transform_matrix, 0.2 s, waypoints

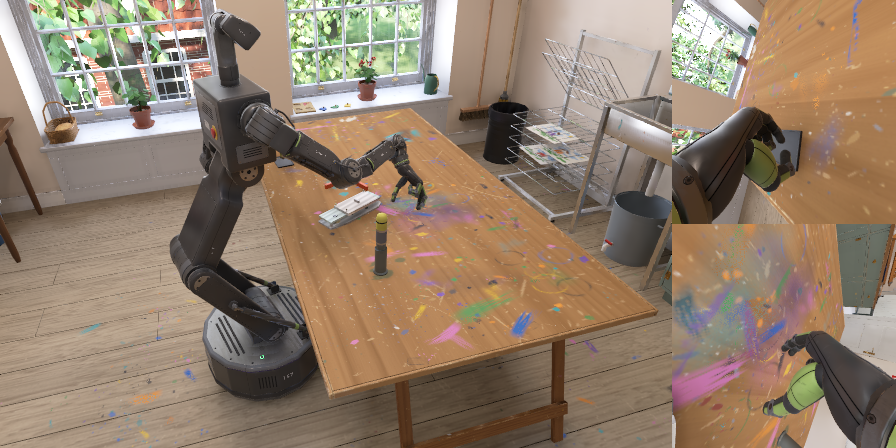R 538 -284 64, -54 -35 -76, 78 -55 -30, 86, tips 15 -4 124, 24 97 125, 7 98 125, -10 40 66, -21 39 59. L 339 351 54, -13 21 -97, -87 -50 1, 4, tips 18 -33 106, 18 -61 108, 6 -44 74, -10 -40 66, -21 -39 59. Base. Camera -438 -1491 980, 41 73 -55, 86 -50 -3
right matrix: 0.311 0.779 -0.544 0.538 0.758 -0.549 -0.352 -0.284 -0.573 -0.303 -0.762 0.064; gripper: 0.086; thumb: 0.015 -0.004 0.124; index: 0.024 0.097 0.125; middle: 0.007 0.098 0.125; ring: -0.010 0.040 0.066; little: -0.021 0.039 0.059
left matrix: 0.484 -0.865 -0.132 0.339 -0.838 -0.501 0.214 0.351 -0.251 0.007 -0.968 0.054; gripper: 0.004; thumb: 0.018 -0.033 0.106; index: 0.018 -0.061 0.108; middle: 0.006 -0.044 0.074; ring: -0.010 -0.040 0.066; little: -0.021 -0.039 0.059
base: 0.000 0.000 0.000

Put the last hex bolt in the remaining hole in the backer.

right matrix: 0.311 0.779 -0.544 0.538 0.759 -0.549 -0.351 -0.284 -0.572 -0.304 -0.762 0.064
left matrix: 0.677 -0.730 -0.090 0.336 -0.724 -0.683 0.094 0.384 -0.131 0.002 -0.991 0.045; thumb: 0.018 -0.034 0.106; ring: -0.010 -0.040 0.065
